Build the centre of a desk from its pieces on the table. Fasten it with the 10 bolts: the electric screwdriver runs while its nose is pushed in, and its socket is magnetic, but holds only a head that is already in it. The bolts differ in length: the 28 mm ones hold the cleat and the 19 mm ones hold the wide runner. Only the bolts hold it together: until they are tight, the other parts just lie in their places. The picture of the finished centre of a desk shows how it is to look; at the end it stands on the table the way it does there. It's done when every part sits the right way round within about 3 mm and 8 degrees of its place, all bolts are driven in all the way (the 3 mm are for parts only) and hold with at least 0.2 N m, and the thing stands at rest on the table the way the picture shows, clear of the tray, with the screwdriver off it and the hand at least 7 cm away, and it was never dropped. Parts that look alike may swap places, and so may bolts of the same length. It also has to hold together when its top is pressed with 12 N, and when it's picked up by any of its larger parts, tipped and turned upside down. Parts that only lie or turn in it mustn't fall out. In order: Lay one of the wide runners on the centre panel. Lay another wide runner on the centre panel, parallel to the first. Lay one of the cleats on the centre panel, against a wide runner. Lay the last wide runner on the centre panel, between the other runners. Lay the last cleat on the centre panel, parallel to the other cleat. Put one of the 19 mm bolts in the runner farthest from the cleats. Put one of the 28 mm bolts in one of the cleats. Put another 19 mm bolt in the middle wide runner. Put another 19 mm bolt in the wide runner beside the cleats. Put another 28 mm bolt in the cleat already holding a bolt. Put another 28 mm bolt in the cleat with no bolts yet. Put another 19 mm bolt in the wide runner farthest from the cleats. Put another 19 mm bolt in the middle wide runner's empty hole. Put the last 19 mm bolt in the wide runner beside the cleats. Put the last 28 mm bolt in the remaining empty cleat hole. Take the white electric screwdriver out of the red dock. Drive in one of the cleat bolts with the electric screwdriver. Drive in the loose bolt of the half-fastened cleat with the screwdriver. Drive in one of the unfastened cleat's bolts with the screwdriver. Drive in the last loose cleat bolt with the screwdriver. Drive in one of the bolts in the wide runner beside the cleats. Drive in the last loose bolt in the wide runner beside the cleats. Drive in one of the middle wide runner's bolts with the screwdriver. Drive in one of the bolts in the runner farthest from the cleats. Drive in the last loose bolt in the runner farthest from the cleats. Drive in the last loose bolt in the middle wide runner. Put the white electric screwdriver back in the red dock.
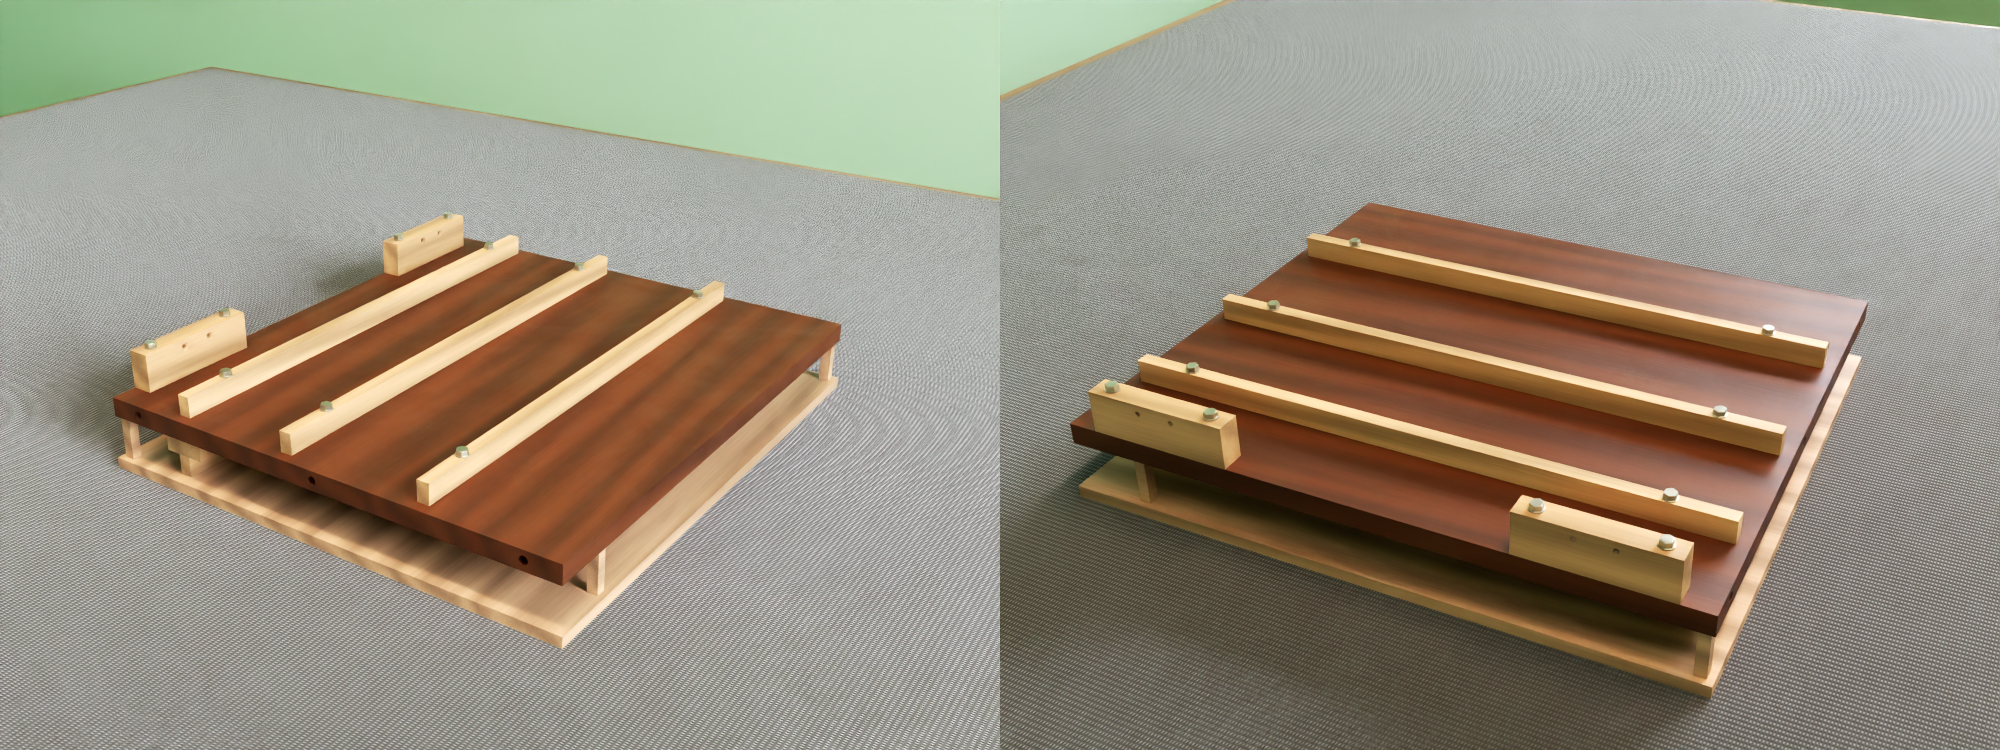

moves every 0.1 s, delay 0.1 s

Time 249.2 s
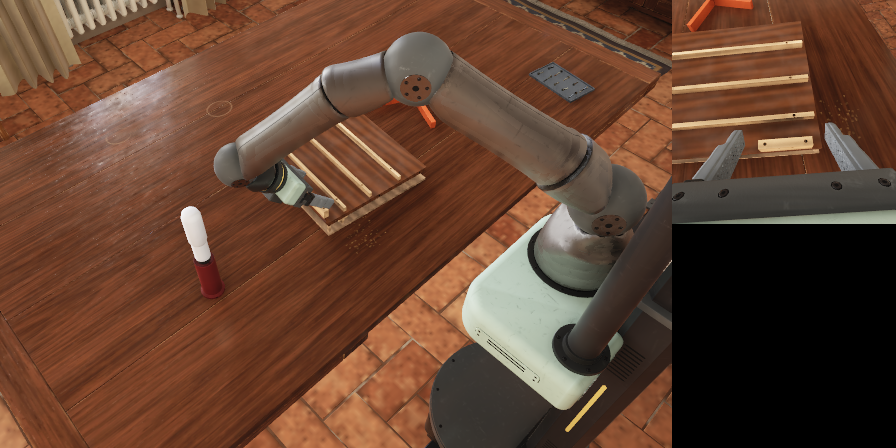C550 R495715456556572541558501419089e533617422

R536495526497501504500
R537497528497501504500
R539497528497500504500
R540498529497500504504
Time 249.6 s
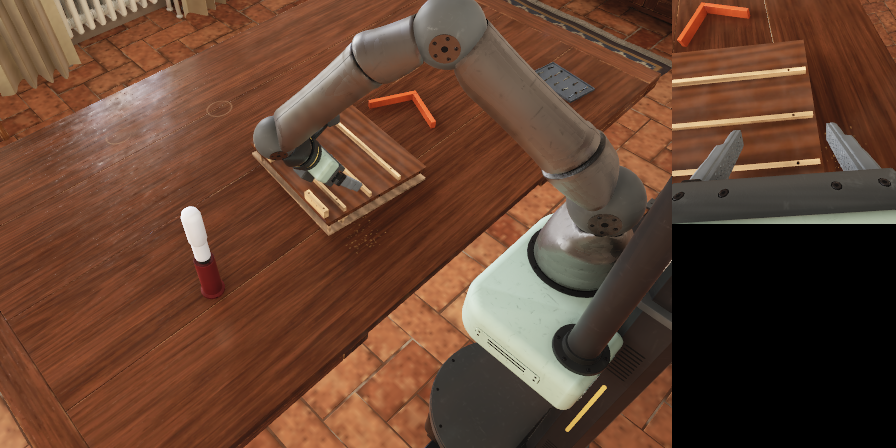C550 R511713466552577538558501418092e544606428

R540499529497501504500
R539501529497501505500e527484516
R540501531497500505500
R541499532497500504500
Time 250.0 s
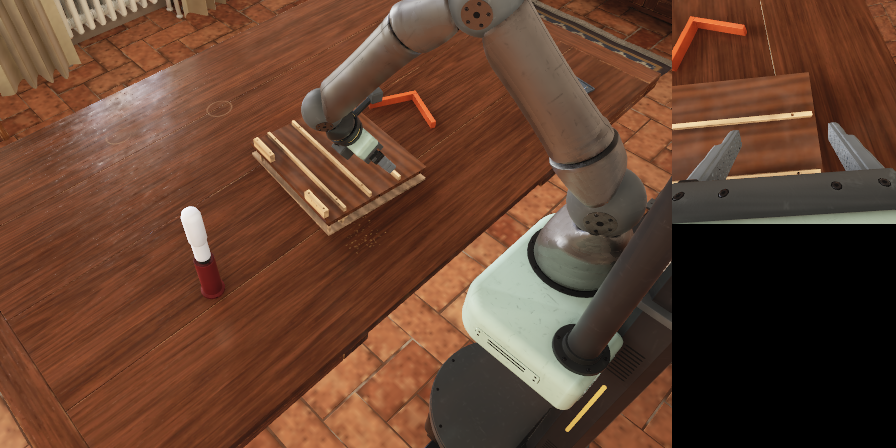C550 R531713481546582533557501418096e559596435

R539498530497500504500
R539497530497500504503
R541498530497501505500
R541500530497501505500
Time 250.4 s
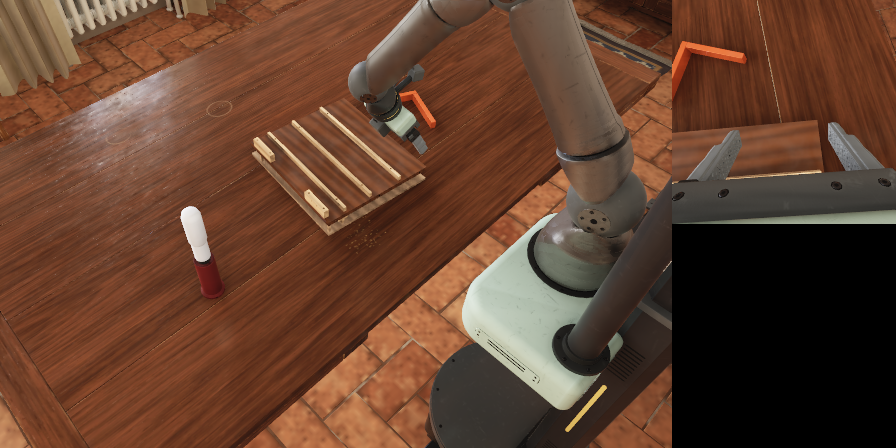C550 R547712493541586530557501418099e567592439

R540502531497500504500
R539502531497500504500e523497517
R540500528497500504500
R541498528497500504504
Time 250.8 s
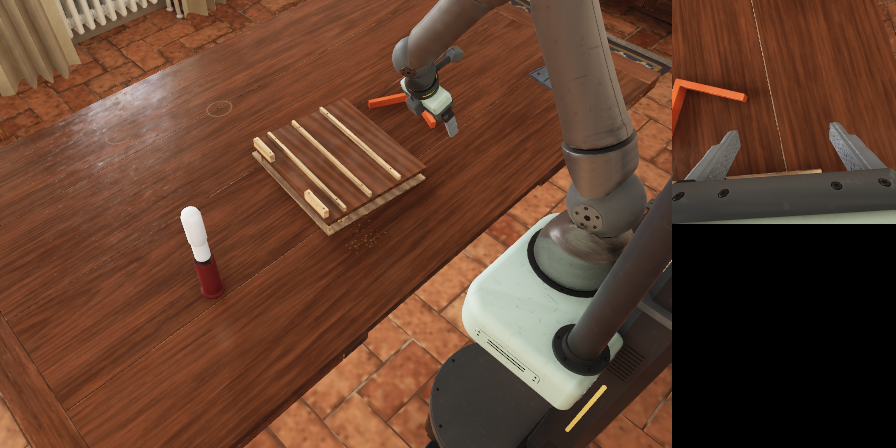C550 R567713508534591525557501418099e581589446

R539500528497501505500
R539502529497501505500
R539503529497500504500
R539503528497500504500
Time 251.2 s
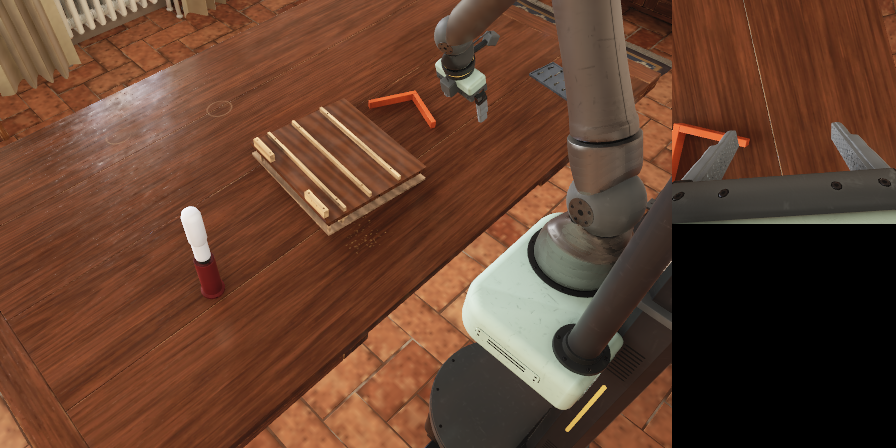C550 R583713519529593521556501417103e589589451

R540502529498500504500e530506519
R540500529498501504503
R541501528497501505500
R539503528497500505500
